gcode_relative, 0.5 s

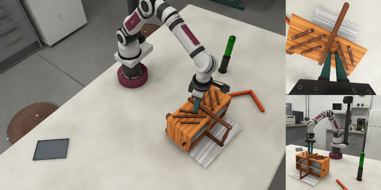R 442 -88 174, 0 0 -100, 21 -98 0, 12. Camera 645 -603 921, -44 45 -78, 77 64 -6

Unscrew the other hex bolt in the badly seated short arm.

G91 G1 X0.1 Y0.1 Z0.5 A-0.2 B-0.2 C-20.1 S12.1
